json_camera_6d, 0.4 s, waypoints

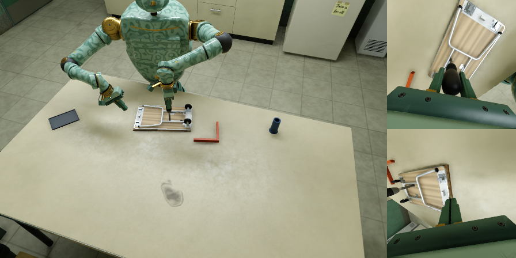R -372 -114 1421, 49 59 65, -87 38 31, 2. L -130 -131 1356, -2 65 76, -22 -74 63, 34. Base. Camera 1854, 1 -65 -76
{"right": {"position": [-0.372, -0.114, 1.421], "rotation": [0.059, 0.717, -0.694, -0.872, 0.376, 0.314], "gripper": 0.002}, "left": {"position": [-0.130, -0.131, 1.356], "rotation": [-0.975, 0.151, -0.160, -0.219, -0.743, 0.632], "gripper": 0.034}, "base": [0.000, 0.000, 0.000]}

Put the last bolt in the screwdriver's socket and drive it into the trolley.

{"right": {"position": [-0.345, -0.112, 1.421], "rotation": [0.293, 0.574, -0.764, -0.797, 0.588, 0.136], "gripper": 0.003}, "left": {"position": [-0.130, -0.127, 1.359], "rotation": [-0.976, 0.151, -0.160, -0.218, -0.743, 0.633], "gripper": 0.024}, "base": [0.000, 0.000, 0.000]}
